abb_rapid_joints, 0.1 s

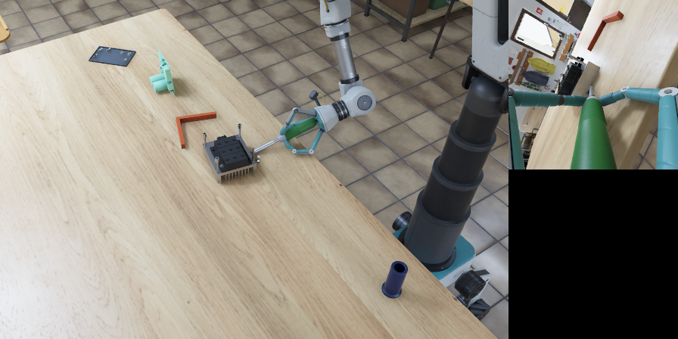R joints 25 60 -113 92 -57 -83 -28, 386 -387 27, 92 -23 -31, -30 9 -95, 21, tips 0 -18 165, 14 8 165, -15 8 165. Torso joints 488. Base. Camera 1102 575 1141, -38 -58 -72, -84 54 1
MoveAbsJ [25.0,59.9,-113.4,92.1,-56.9,-82.8,-27.6], vmax, fine, tool0;
g_MoveTo 21.3;
Set_thumb [0.0,-18.1,165.3];
Set_index [13.7,7.7,165.5];
Set_middle [-15.4,8.2,165.4];
Set_torso [488.2];
Set_base [0.0,0.0,0.0];

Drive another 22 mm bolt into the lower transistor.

MoveAbsJ [25.4,59.8,-113.2,91.9,-56.5,-81.9,-27.7], vmax, fine, tool0;
g_MoveTo 6.6;
Set_thumb [0.0,0.0,155.3];
Set_index [0.6,-1.2,155.6];
Set_middle [5.6,-9.9,148.4];
Set_base [0.0,0.1,0.0];
